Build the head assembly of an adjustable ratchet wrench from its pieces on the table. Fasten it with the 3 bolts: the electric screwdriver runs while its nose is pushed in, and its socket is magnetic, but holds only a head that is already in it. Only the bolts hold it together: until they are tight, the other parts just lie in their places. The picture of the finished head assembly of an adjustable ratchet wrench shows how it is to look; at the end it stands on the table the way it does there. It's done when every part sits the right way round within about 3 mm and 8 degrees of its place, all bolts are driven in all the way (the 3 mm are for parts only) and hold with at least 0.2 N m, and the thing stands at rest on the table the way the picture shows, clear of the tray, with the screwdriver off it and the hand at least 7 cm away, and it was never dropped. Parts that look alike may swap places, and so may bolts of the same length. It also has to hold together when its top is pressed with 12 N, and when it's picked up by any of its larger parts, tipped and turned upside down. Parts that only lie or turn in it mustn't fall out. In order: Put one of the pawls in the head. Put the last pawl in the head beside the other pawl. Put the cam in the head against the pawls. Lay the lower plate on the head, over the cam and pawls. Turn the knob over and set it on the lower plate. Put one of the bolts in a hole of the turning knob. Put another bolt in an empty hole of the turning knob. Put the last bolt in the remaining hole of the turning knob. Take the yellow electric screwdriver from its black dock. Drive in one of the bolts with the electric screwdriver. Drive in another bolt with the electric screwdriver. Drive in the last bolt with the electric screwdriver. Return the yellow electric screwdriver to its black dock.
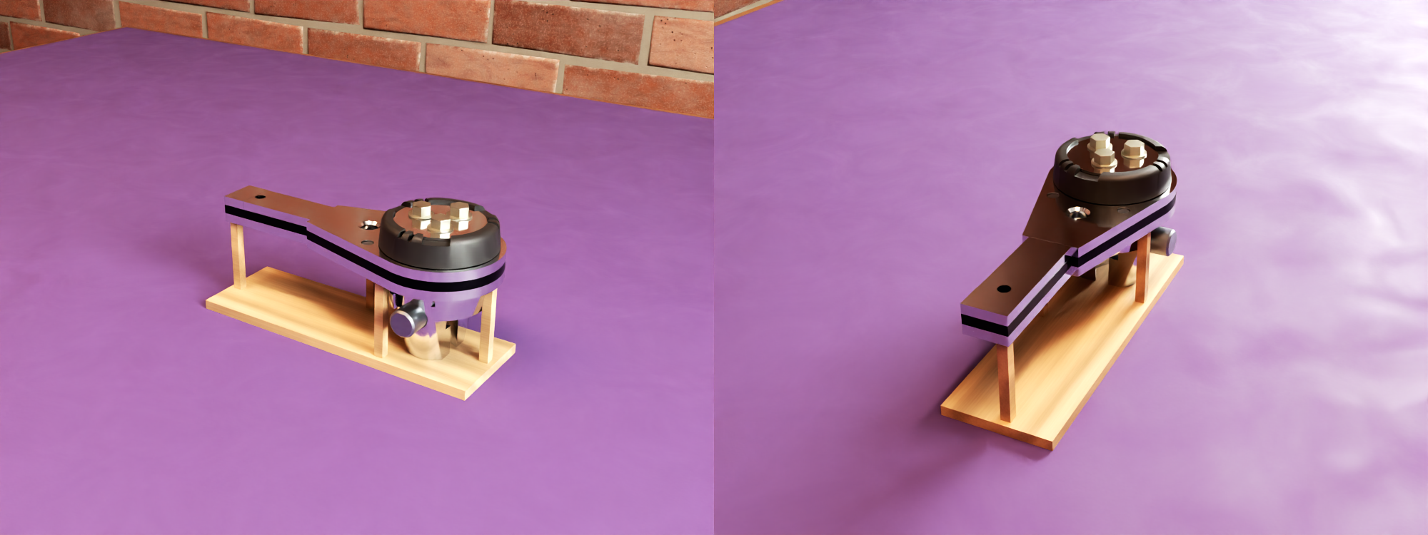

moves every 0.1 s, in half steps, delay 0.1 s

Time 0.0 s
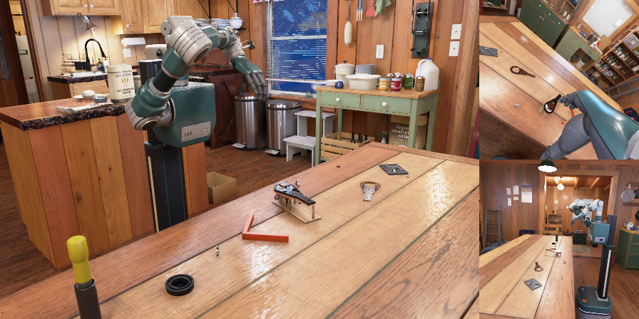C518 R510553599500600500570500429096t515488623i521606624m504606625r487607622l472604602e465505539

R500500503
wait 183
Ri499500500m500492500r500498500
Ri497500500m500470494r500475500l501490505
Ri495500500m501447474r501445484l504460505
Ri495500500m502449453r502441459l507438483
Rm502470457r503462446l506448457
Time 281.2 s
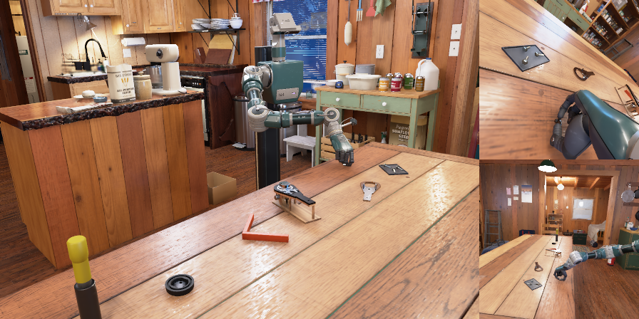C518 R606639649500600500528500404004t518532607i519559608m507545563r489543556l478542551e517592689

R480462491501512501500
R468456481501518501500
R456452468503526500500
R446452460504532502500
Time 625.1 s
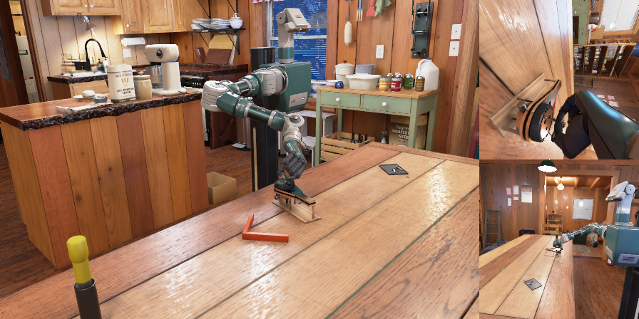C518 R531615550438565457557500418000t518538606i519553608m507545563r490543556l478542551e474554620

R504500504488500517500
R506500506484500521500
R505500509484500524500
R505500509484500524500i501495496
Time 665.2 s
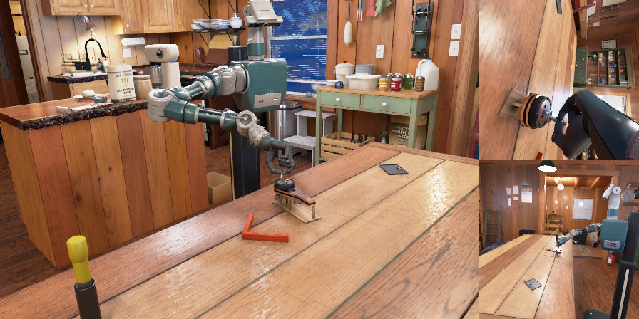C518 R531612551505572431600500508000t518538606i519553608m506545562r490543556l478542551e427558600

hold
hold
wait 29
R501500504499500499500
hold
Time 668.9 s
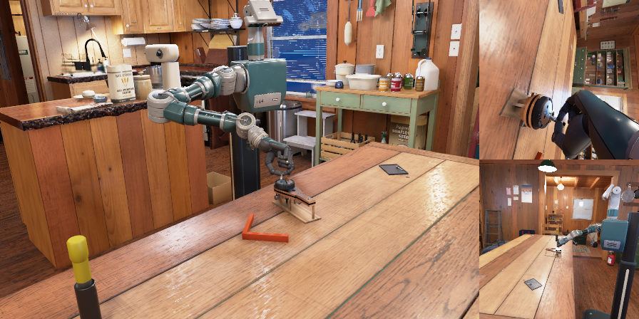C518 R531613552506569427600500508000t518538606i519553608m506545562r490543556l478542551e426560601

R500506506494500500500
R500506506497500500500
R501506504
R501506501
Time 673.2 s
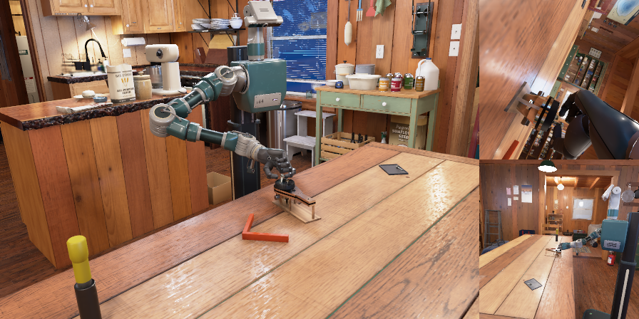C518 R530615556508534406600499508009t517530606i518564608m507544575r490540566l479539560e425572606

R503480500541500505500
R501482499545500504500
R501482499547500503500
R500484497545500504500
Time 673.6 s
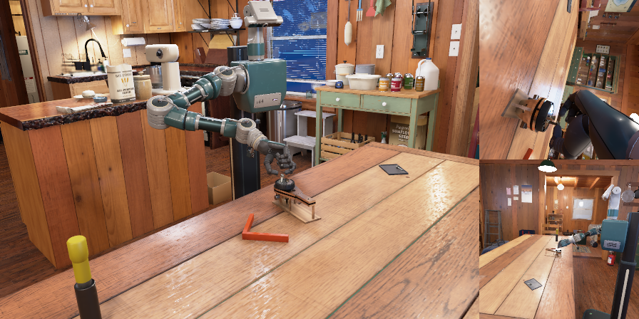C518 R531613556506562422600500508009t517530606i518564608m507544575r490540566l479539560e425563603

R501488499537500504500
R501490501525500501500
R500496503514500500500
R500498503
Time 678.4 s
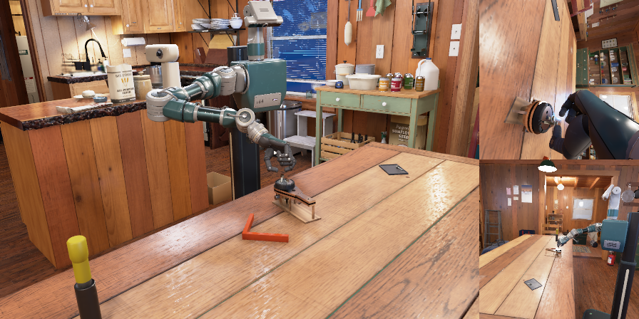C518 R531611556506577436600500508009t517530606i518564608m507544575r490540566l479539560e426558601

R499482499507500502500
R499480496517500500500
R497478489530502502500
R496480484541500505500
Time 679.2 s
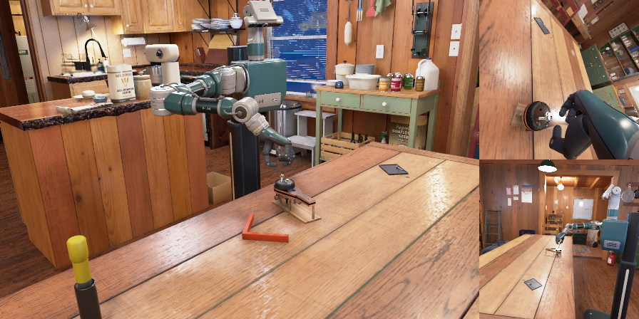C518 R529606551501598480600500508009t517530606i518564608m507544575r490540566l479539560e433553595

R499494493535500502500
R499496496523500503500
R499496499513500502500
hold
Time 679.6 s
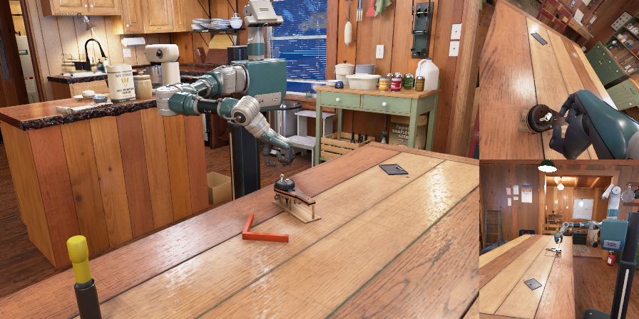C518 R528605550500600500600500508009t517530606i518564608m507544575r490540566l479539560e438553592

hold
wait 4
Rt500498504i499504505
Rt501488513i498515514
Rt502472517i497531516
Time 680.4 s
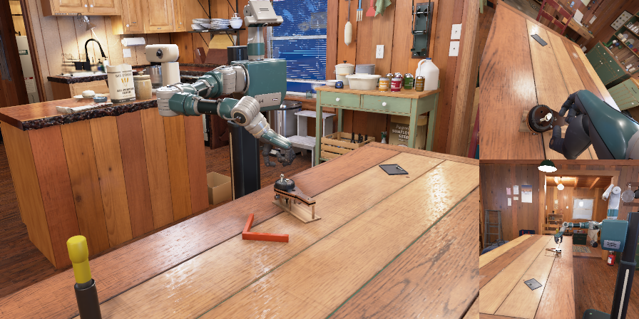C518 R528605550500600500600500508016t518526612i516569615m507544575r490540566l479539560e438553592

Rt501467513i499534510
Rt499472504i500522502
Rt497485499i501511498
Rt497492498
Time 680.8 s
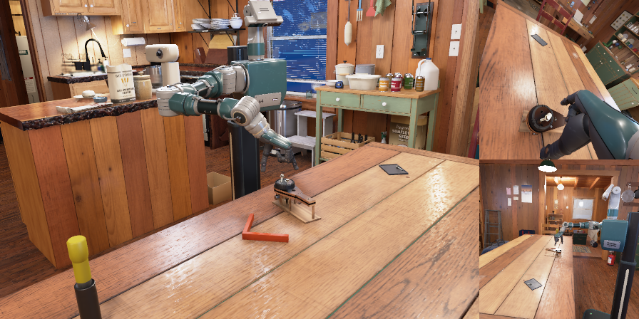C518 R528605550500600500600500508066t517491624i515601625m507544575r490540566l479539560e438553592

hold
Rt499498500
hold
hold
hold
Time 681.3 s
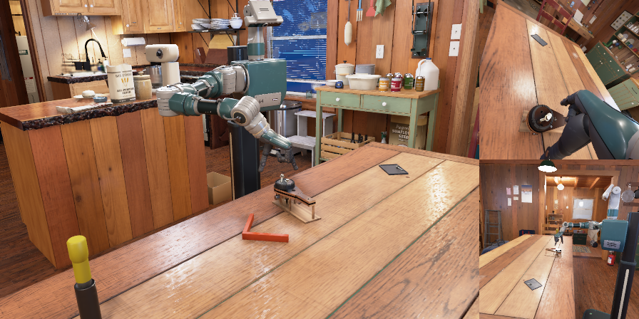C518 R528605550500600500600500508071t515487623i515602625m507544575r490540566l479539560e438553592

hold
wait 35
R503500506t500507501i500495500
R505502509t500513501i500489500
R507504513t500515501i500490500
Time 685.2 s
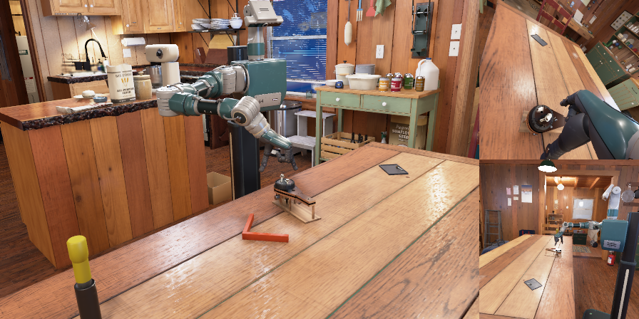C518 R529605551500600500600500508062t515493624i515595627m507544575r490540566l479539560e438553592

R509506516
R511506514i500494499
R510504513t500503498i500489500
R507502510t500508500i500488500
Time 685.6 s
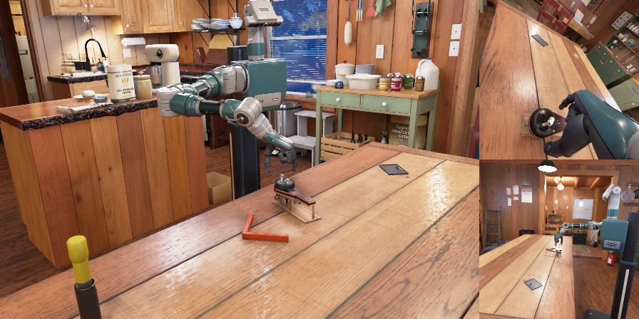C518 R530606553500600500600500508045t515504624i515585625m507544575r490540566l479539560e438554592

Rt500512500i500488500
Rt500512500i500488500
Rt500510500i500495500
Rt500509500i500495500
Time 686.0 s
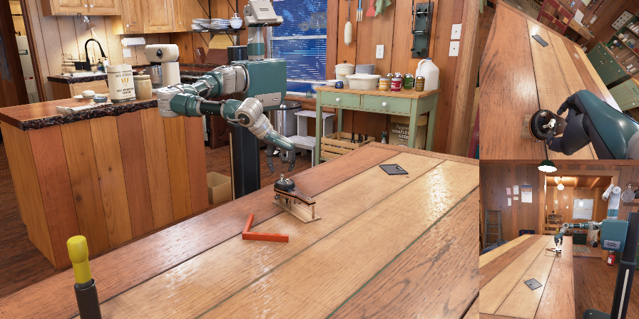C518 R531607554500600500600500508025t515518624i515571626m507544575r490540566l479539560e438554592

Rt500502500i500498500
Rt500502499i500492499m500500499r500500499l500500499
R500502503t500506499i501488498m500500497r500500497l501500497
R500506503t500508498i501489497
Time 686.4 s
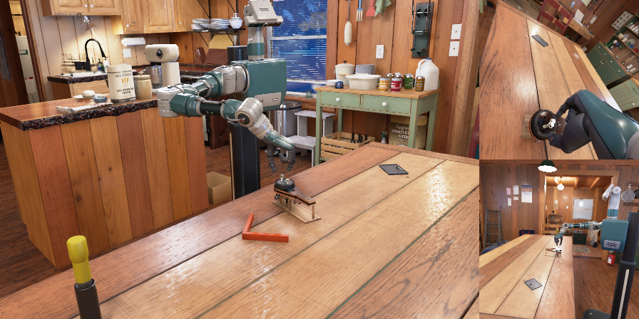C518 R531607554500600500600500508016t515523624i516563625m507544573r490540565l479539559e438554592

R500512503t501508499m500500497r500500497l501501497
R500516503t500500501i499508502m500500502r500500502l500500502
R501516504r500500502l500500502
R501512504
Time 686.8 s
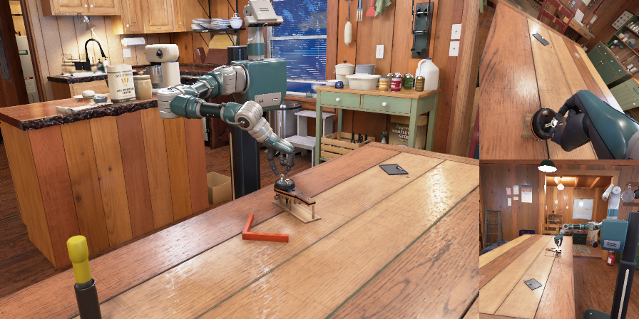C518 R531610554500600500600500508012t515527624i516565625m507544573r490540565l479539559e438555592

Rr500500501l500500501
hold
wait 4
Rt500506500i500494500
hold
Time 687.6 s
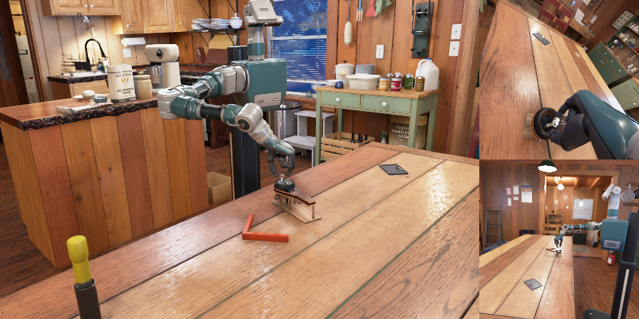C518 R531611554500600500600500508013t515527624i515566626m507544574r490540566l479539559e438555592

Ri500494500
Rt500505500i501493500
Rt500504500i501494500
Rt500504500i501493500
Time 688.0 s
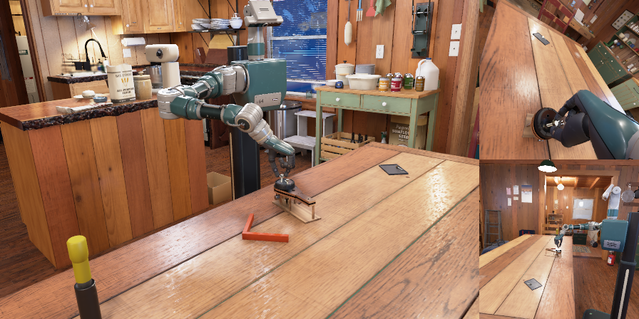C518 R531611554500600500600500508003t515533625i516558626m507544574r490540566l479539559e438555592

Rt500502499i500496499
Rt500504498i501494497m500500498r500501498l500500498
Rt500505498m500500497r500500497
Ri500496498m500500497l500500497
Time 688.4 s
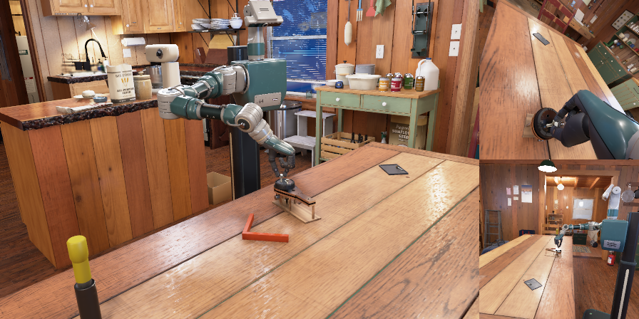C518 R531611554500600500600500508002t515533624i516556625m507544572r490540564l479539558e438555592

Ri500497499m500500497r500500497
Rm500500497l500501498
Rt501505499
Rr499501499
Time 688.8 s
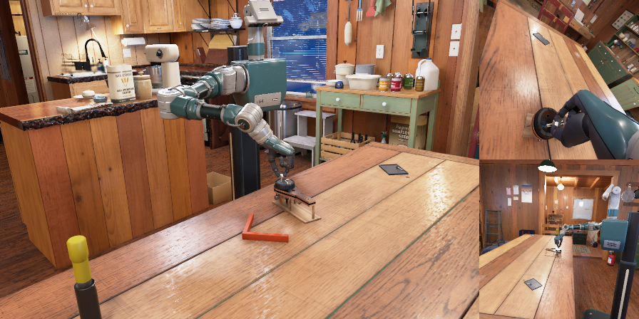C518 R531611554500600500600500508002t515534624i516556625m507544569r490540561l478540555e438555592

hold
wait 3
R501498504t502504499
R500498506
hold
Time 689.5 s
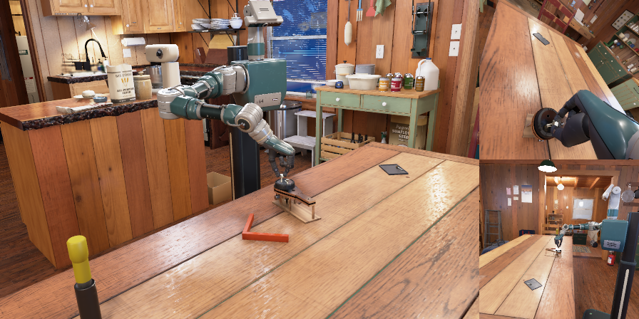C518 R531611554500600500600500508002t515534624i516556625m507544569r490541561l478540555e438555592

R497498506
R498498507
R498498507t500504499
hold
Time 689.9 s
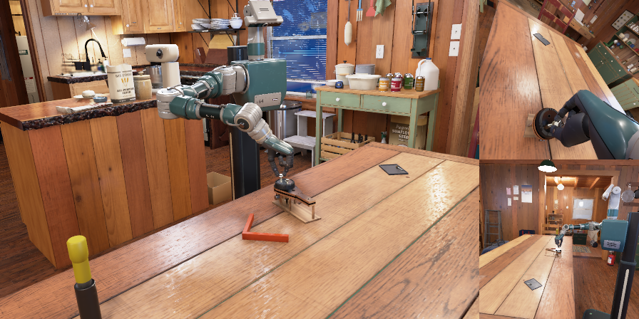C518 R530611555500600500600500508002t516534624i516556625m507544569r490541561l478540555e437555593

R500500506
R501502504
R501504504
R501506504
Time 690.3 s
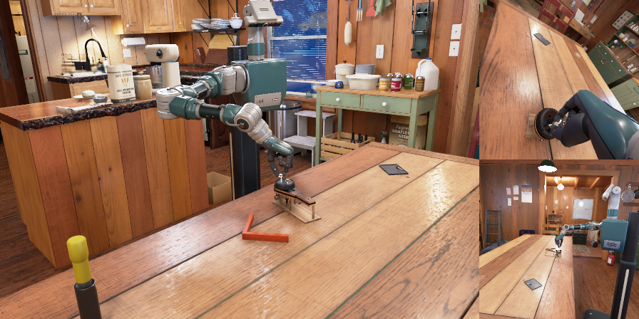C518 R530611555500600500600500508001t515534624i516556625m507544569r490541561l478540555e437555593

R501506504
Rt501504499
R501502504
hold
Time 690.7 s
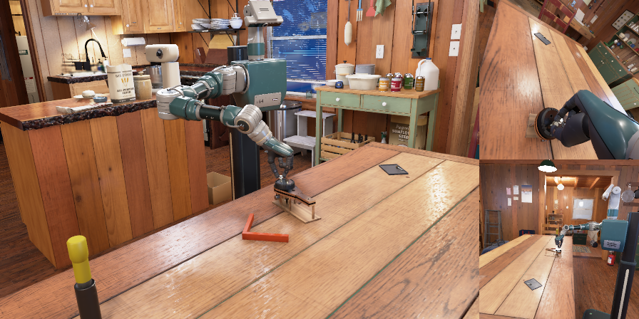C518 R530612555500600500600500508001t515534624i516556625m507544569r490541561l478540555e437556593

hold
hold
hold
hold
hold
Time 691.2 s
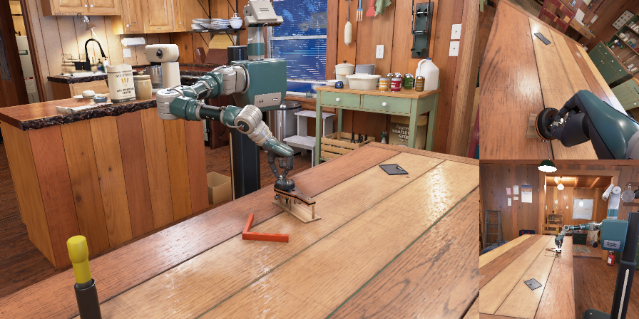C518 R530613556500600500600500508001t516534624i516556625m507544569r490541561l478540555e437556593

R501498501t500502499i500498499
Rt500501500i500499500
Rt500499500i500501500
Rt500498500i500502500
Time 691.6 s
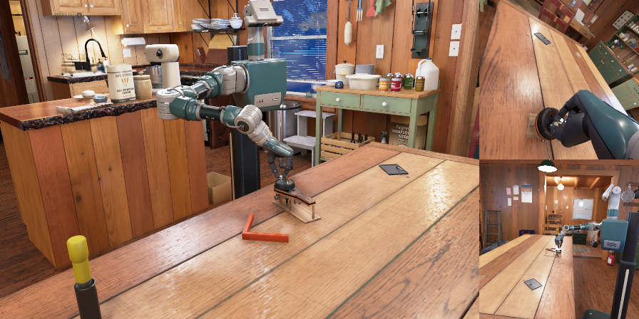C518 R530613555500600500600500508002t515534624i516557626m507544569r490541561l478540555e437556593

Rt500497500i500503500
Rt500497500
Rt500494500i499508500m500500502r500500502l500500502
Rt500497500r500499503
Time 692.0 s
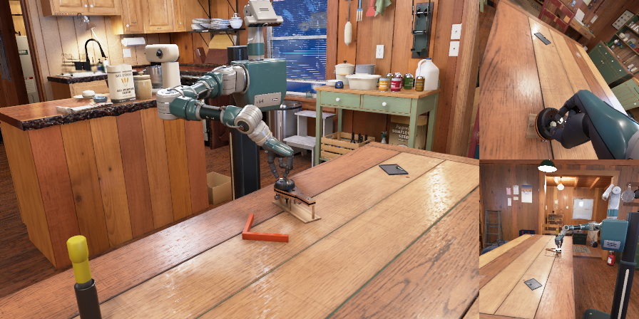C518 R530613555500600500600500508007t515530624i516560626m507544569r490541561l478540555e437556593

Rt500498500
Rm499500502r500500502l500500502
Rr500500502
Rm500500502l501500501
R500496503m500500502l501500501
R500494503m500500502
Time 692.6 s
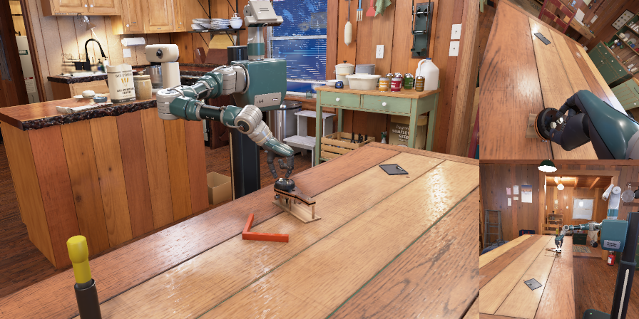C518 R530613555500600500600500508013t515527624i515566625m506544572r490540565l478540559e437556593

R500488503l500499501
R500480503
R500474503494500500500
R501476504484500498500l501500500
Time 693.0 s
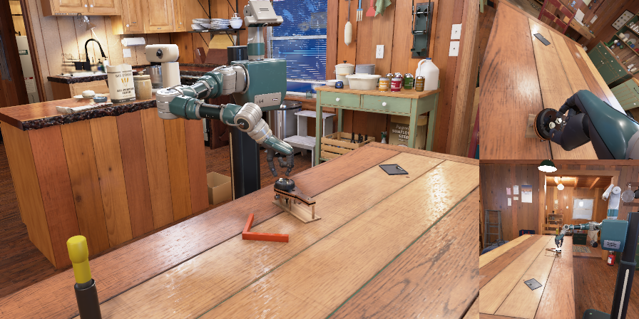C518 R530609555500600500600500508013t515527624i515566625m506544574r490540566l478539560e436555593

R500482508470502498500
R500490511456502497500e465484522
R502494514446500496500
R504496513442498494500
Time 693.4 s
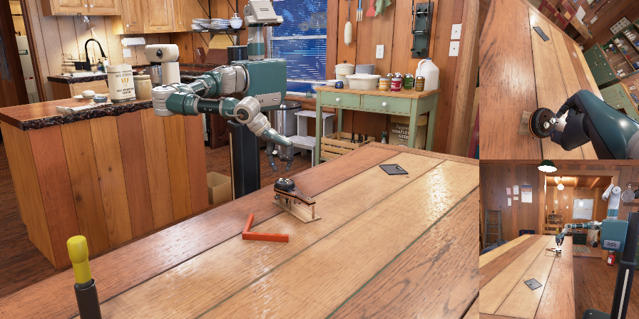C518 R530606556502597474600500507013t515527624i515566625m506544574r490540566l479539560e430552597

R503498511449498496500
R501496510462500498500
R500496506476500498500
R500498503
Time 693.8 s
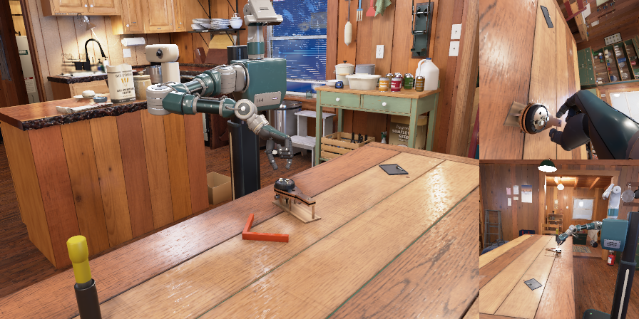C518 R530605557504583445600500508013t515527624i515566625m506544574r490540566l479539560e426553600

hold
hold
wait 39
Rt500498501i500503501
Rt499488502i499514502
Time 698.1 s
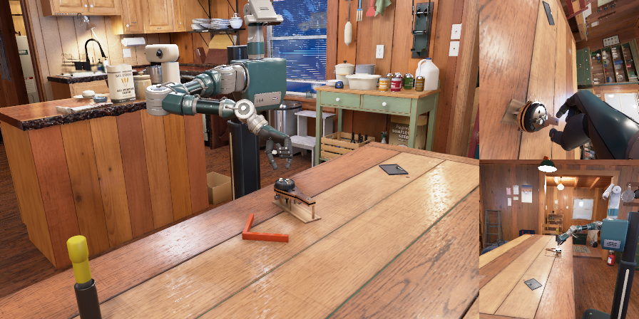C518 R530605556505582443600500508014t515527624i515567626m506544574r490540566l479539560e426553601

Rt499474502i499528501
Rt500467499i500530499
Rt501472496i501525496
hold
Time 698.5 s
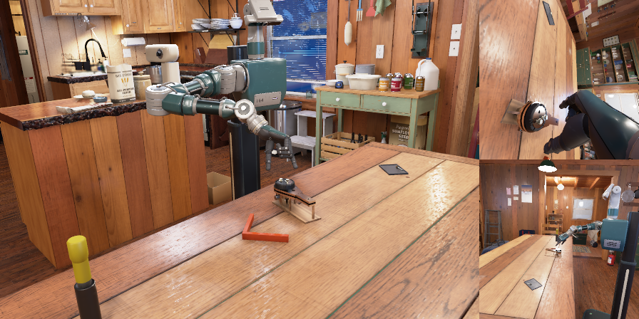C518 R530605556505582443600500508062t515495625i515599626m506544574r490540566l479539560e426553601

hold
hold
hold
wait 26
R503498503500502500500t500510502i500496501
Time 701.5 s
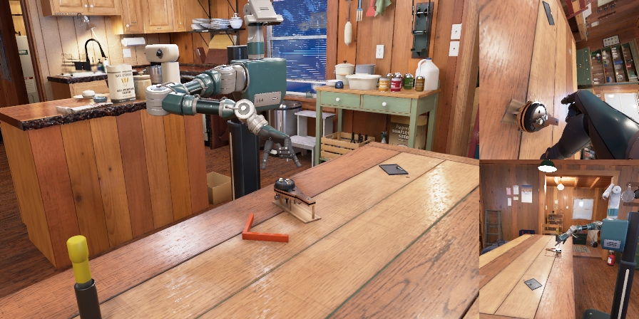C518 R530605556505582443600500508072t515487623i515605624m506544574r490540566l479539560e426553601

R504498502500506500500t500515502i500491502
R507500502503512500500t500515499i500488501
R511500500506522500500t500512494i500492500
R516500499508534500500t500511487i500495498
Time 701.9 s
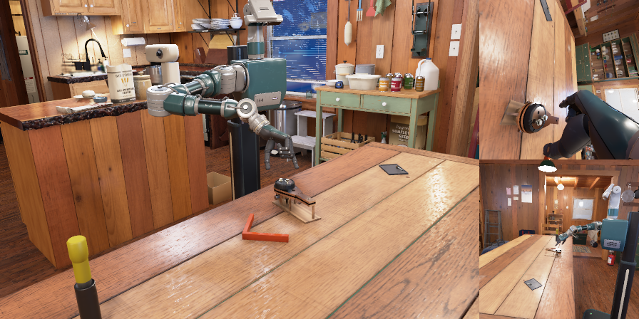C518 R531605556499583445600500498048t515505622i515591626m506544574r490540566l479539560e428554599

R523502498510544499500t501511484i500493490
R527500494511552497500t501510488i500490484
R527500494513556496500t501512494i501490484
R527500494511556495500t501510498i501490490
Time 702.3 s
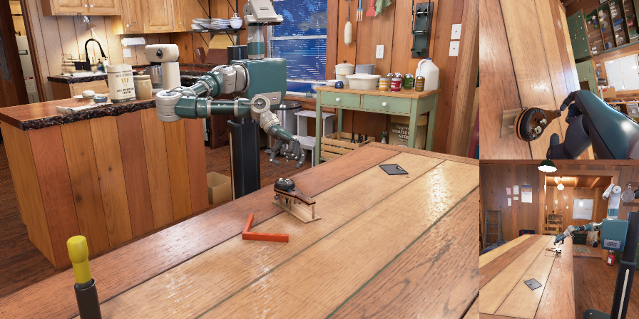C518 R536606555483588456593500463028t517519607i516579611m506544574r490540566l479539560e440559592

R527502494511558495500t501512499i501490496e566514471
R527502494512558492500i501490499
R527502494510558490500t500505500i501488501
R526502495509556492500i500495500
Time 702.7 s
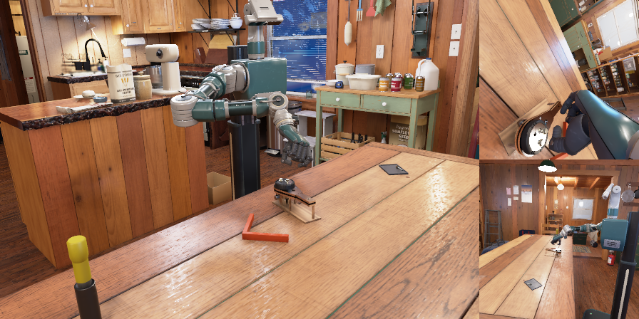C518 R541607553473593474568500427010t517530606i517567608m506544574r490540566l479539560e454562586

R526502495507556490500t500502500i501495500
R527502496506556489500t500496499i501498498l500500499
R526502498505558487500t500497499i501496499m500500497r500501498l500500498e563512490
R527502496503558486500t500498499i500496499r500500497l500500497
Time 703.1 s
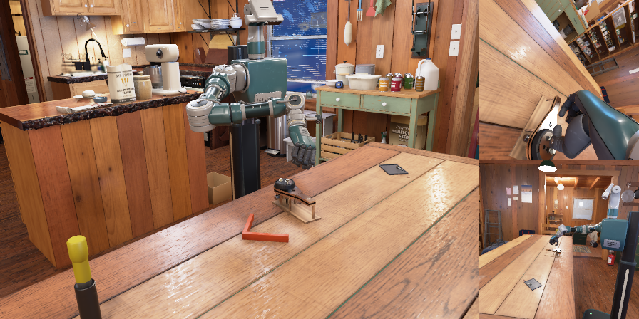C518 R546608553474596491532500405010t517529606i518562607m506544573r490540565l479539559e468566584

R527504496503556486500m500500497r500500497
R526506495502556487500m500500497r500500497l500501498
R527508494499556487500t500501500r500501498
R527510494498556486500l501501499
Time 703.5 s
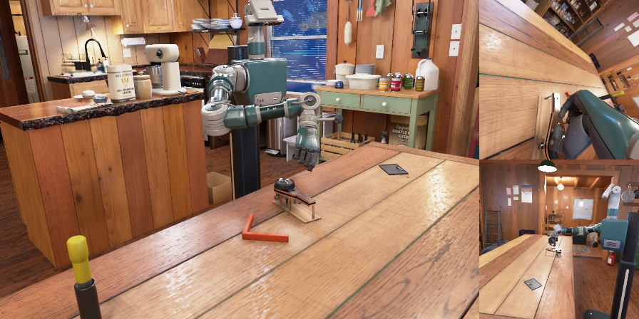C518 R552609551483598502490500400008t517529605i518559607m506544569r490540562l478540556e480570584

R527510496495558486500t500501500r500501499l501500499e556514507
R526512498495558486500t500501500
R528510498493556487500e558508511
R528512498492556488500e556488507
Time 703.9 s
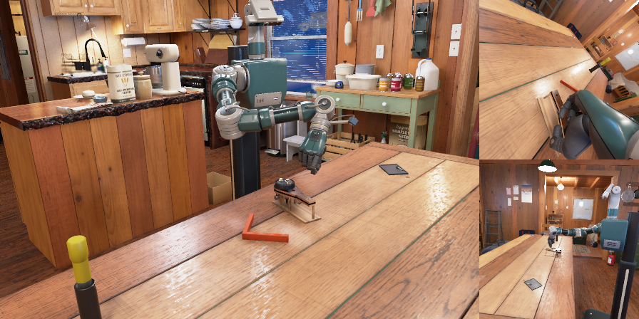C518 R558612550495600503449500414006t517530605i518559607m506544569r490541561l479540555e492573586

R527510496490556490500t500502500i499503501m500500506r500499505l500499505e555470500
R527510496490556490500e555466500
R527510496489558491500t500501501e559470507
R527510496487558493500e563474514
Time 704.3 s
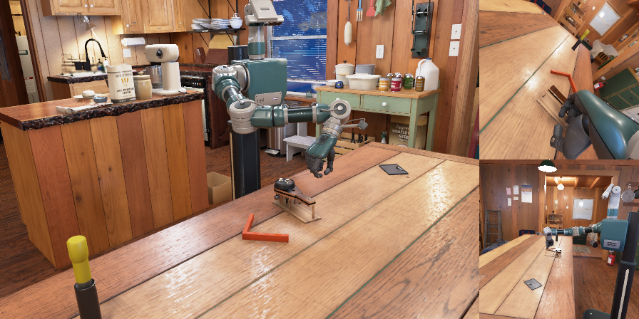C518 R565615548502600497418500442006t517532606i518562608m506543574r490540566l479539560e504567586

R527510496487556493500e566482520
R527510496487552493500
R523508498489544497500e562494527
R517506500490536498500
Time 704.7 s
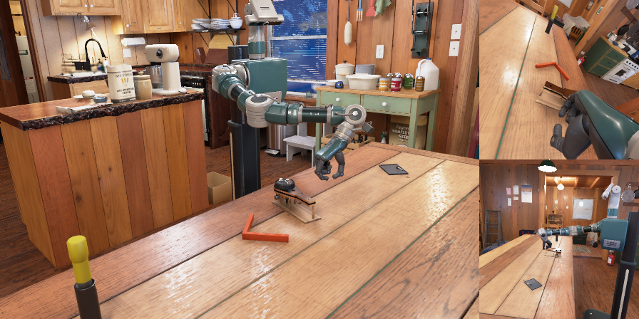C518 R570617547503599487403500477006t517532606i518562608m506544574r490540566l479539560e518564591

R511502500493524498500
R506502503496514498500
R503500503
hold
